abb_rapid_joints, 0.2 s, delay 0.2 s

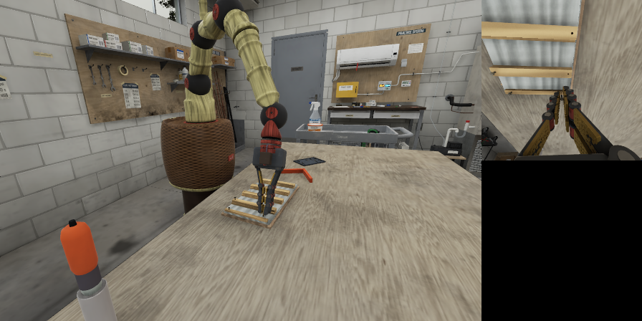R joints 33 30 45 75 -44 25 96, 527 -414 812, 1 -35 -94, 100 0 1, 6. Torso joints 268. Base. Camera 716 -967 1141, -41 86 -29, 91 42 -3
MoveAbsJ [32.7,29.7,45.3,74.6,-43.8,24.7,96.3], vmax, fine, tool0;
g_MoveTo 6.2;
Set_torso [267.5];
Set_base [0.0,0.0,0.0];

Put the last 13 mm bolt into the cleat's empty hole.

MoveAbsJ [33.0,29.7,46.1,74.3,-44.6,23.6,97.1], vmax, fine, tool0;
Set_base [0.0,0.1,0.0];
